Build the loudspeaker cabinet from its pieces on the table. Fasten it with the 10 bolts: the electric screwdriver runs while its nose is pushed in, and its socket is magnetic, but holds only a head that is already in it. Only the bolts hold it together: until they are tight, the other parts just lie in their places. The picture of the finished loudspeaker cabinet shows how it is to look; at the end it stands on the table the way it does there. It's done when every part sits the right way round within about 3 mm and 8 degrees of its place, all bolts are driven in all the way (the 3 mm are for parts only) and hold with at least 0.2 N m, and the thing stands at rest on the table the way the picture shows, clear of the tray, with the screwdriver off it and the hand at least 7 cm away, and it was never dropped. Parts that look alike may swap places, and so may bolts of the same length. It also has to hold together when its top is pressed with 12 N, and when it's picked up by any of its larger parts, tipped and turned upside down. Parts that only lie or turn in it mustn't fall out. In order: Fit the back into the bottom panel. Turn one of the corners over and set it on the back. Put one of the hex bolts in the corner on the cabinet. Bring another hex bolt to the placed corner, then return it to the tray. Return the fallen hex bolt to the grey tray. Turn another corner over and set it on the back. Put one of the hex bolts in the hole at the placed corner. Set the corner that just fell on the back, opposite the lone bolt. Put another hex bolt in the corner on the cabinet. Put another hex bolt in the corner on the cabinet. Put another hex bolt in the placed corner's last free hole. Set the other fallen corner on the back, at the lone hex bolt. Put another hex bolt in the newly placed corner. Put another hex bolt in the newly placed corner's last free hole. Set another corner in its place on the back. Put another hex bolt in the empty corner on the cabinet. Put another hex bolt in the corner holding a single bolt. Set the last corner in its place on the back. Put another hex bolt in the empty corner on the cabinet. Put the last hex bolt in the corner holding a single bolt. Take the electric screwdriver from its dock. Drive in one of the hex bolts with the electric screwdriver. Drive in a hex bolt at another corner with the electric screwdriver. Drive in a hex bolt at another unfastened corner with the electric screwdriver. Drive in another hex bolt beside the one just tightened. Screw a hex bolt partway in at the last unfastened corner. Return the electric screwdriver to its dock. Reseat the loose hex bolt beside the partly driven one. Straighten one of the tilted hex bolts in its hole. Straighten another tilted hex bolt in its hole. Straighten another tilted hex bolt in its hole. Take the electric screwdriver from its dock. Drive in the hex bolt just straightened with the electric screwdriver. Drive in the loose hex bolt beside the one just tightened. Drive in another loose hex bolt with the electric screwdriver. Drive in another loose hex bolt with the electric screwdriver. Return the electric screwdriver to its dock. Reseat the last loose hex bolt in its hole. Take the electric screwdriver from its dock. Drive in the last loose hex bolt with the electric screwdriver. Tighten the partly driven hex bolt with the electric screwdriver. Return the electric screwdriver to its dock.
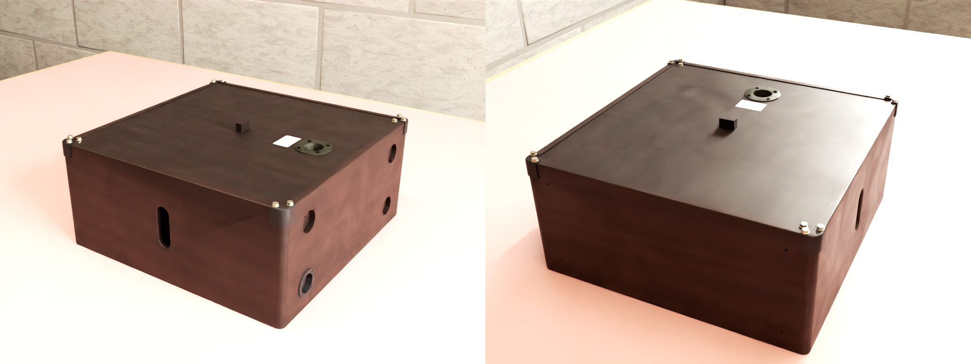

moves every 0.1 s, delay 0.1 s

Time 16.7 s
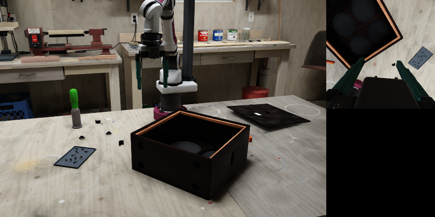C520 R488569493500600500404500474080

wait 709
R504501499
R510504498500500500492
R520507496500499500500
R532510492501499500484
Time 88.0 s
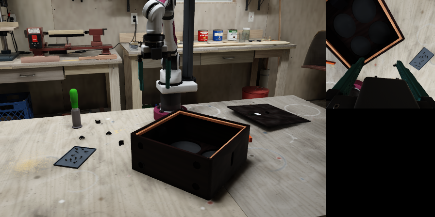C520 R491570492500600500404500474080

R541513492501499500500
R547514494500498500493
R550515496500498500500
R553517498500499500493
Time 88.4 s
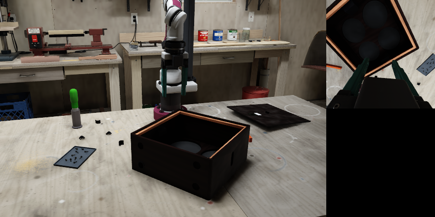C520 R509576489499600501404499471057

R553517501500499499500
R552517505501498499493
R552515507
R553514509500499500493
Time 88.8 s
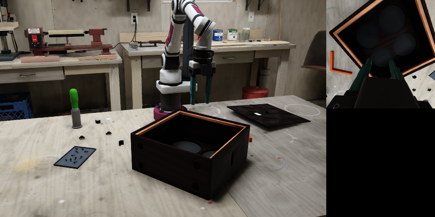C520 R531583490498600503405499469043

R552513511500499500500
R550513512500498499495
R548513514500498499500
R546513517
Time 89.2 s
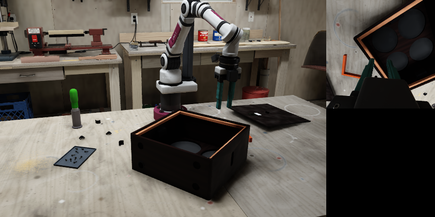C520 R553589495496600503406497467031

R545514521500499500500
R545516524500498500500
R544516527
R544515530500499499503
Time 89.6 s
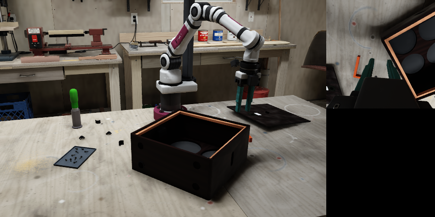C520 R573595505495600502406496465031

R542514531500498500500
R540514532
R537513534500499500496
R533513535500499500500
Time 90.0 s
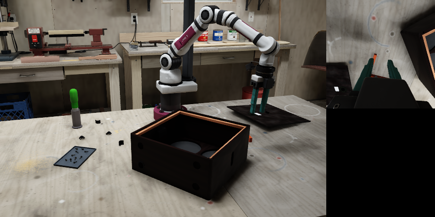C520 R590601518494600502407495464034

R533514536
R534514537500498499500
R533513540500498500500
R530512542500499500500
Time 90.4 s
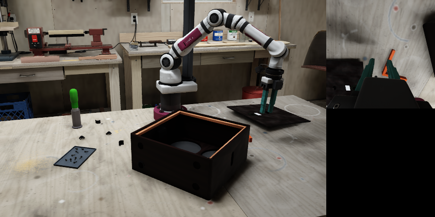C520 R604607534493600500408493462030

R528512544500499500500
R526514545500498500500
R525514547
R523514547500499499500
